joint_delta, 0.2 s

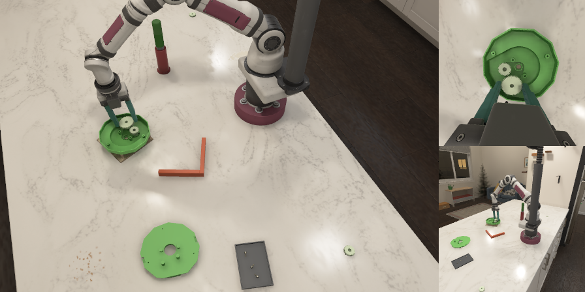R joints 10 48 87 -15 59 -107, 430 -73 48, -10 2 -99, 98 -15 -11, 46. Camera 464 763 943, -23 -56 -80, -92 39 -1

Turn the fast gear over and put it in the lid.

R500503499501496501490
